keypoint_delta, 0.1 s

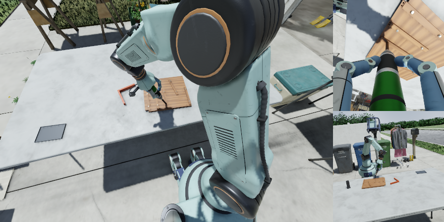R -57 492 378, 37 93 8, -23 0 97, 27, tips 0 -24 146, 18 9 146, -17 12 146. Base. Head -14 62. Camera 650, 0 88 47, 100 0 0

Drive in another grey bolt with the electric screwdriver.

R495495498499498517506498488t500530483i465481474m532479475 B500500500 E499499
